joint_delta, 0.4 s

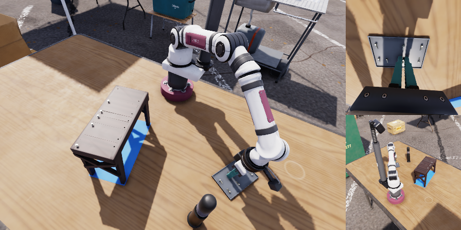R joints -53 65 60 -22 75 153, 306 393 17, -7 -12 -99, 86 -51 0, 6. Camera 645 293 619, -59 -28 -76, -49 87 7

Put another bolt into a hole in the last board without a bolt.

R520455534433533340497
